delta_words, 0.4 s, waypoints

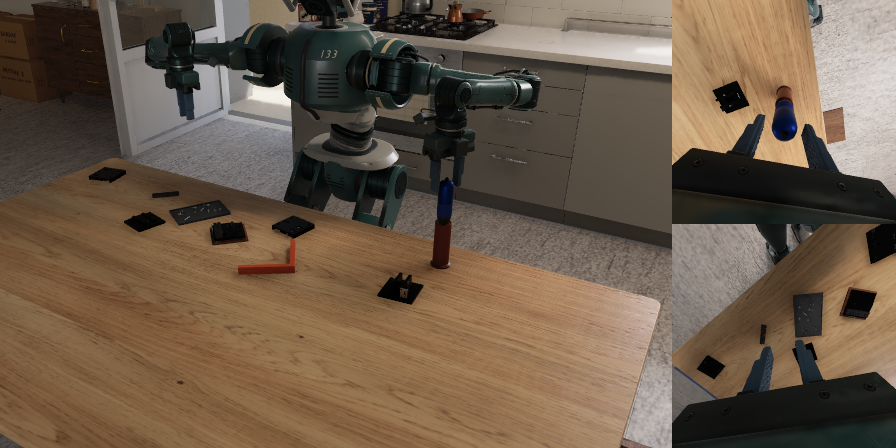R -407 528 1727, 1 100 0, 59 -1 -81, 32. L 246 580 1362, 0 100 0, 86 0 51, 52. Base. Camera 1551, 0 45 89, 100 0 0

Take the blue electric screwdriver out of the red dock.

L down 55 tipaway 0 B500500500
